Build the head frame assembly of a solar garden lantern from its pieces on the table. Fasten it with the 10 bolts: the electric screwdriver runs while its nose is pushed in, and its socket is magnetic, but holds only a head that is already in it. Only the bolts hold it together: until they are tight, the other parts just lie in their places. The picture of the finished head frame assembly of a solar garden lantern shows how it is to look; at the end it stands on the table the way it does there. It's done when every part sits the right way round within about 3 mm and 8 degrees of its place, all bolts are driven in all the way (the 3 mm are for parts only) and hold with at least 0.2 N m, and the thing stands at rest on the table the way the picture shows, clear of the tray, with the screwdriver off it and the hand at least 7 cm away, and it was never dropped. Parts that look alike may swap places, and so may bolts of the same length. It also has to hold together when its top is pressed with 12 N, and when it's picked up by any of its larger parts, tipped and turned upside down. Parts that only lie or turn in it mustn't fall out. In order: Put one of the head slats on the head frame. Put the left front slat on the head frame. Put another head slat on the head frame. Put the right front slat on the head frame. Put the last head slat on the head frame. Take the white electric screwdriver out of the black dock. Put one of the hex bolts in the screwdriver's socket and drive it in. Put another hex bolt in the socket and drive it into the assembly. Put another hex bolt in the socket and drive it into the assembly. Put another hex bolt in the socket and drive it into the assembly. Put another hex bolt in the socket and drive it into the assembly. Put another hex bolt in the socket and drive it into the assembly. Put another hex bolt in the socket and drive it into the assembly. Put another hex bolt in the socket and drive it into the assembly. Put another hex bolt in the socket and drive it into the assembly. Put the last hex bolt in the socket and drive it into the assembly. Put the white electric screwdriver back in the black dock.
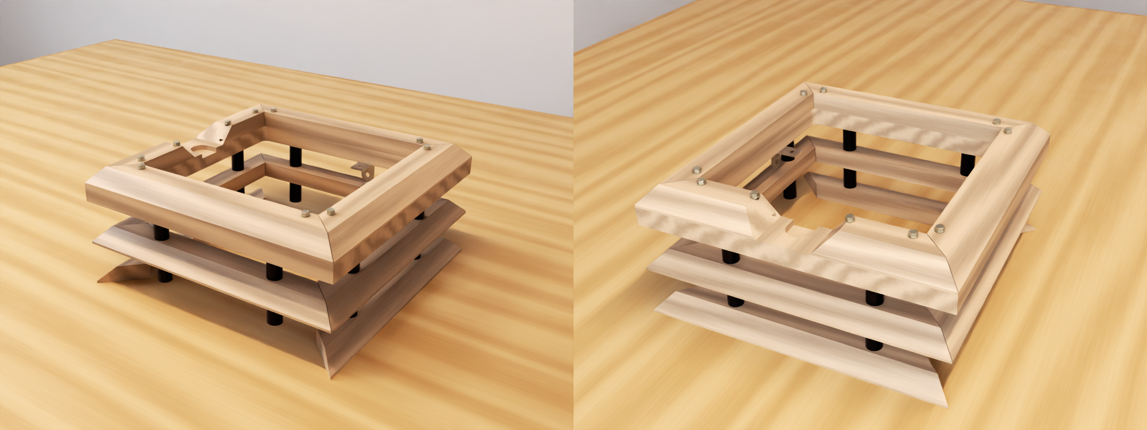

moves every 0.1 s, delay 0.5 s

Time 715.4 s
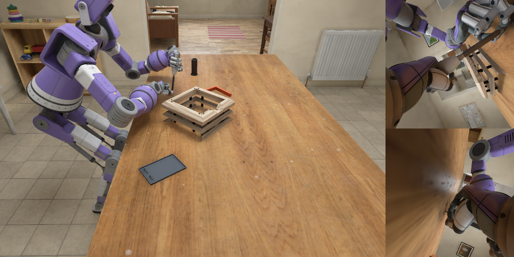C533 R473649582579539547447504585000t517539606i520552607m507545563r490543556e430617468 L489610576572506430568516571000t535436603i520463568m506464567r491467563e407638639

L500506498i501493491m499491491
L500506498
Lr499490489
L500504499
L499500500
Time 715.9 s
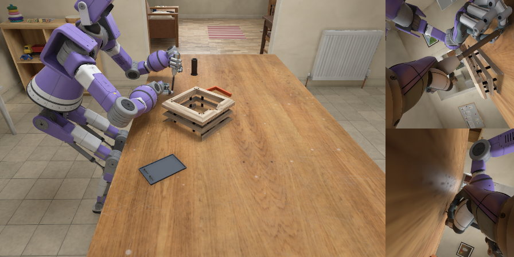C533 R473649582579539547448504585000t518540606i519552608m507545563r490543556e430617468 L489611575571507430568516571000t535436603i520463568m506464568r491467563e407638638

L499498501
hold
L500501500i501493491m501491491
hold
hold
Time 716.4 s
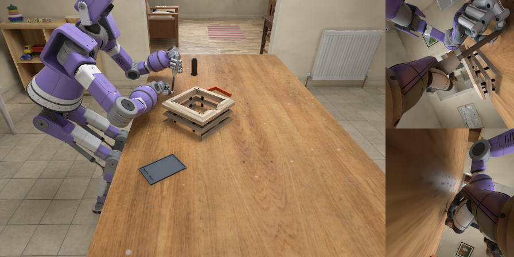C533 R473648582579539547447504585000t518540606i519552608m507545563r490543556e430617468 L489612575571508430568516571000t535436603i520463568m505464568r491467563e407638639

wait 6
L500500500i500493491
L500499501m500490491
L500497501
L500496501
L501494500
L501494500
L500495500500500500500m499491491
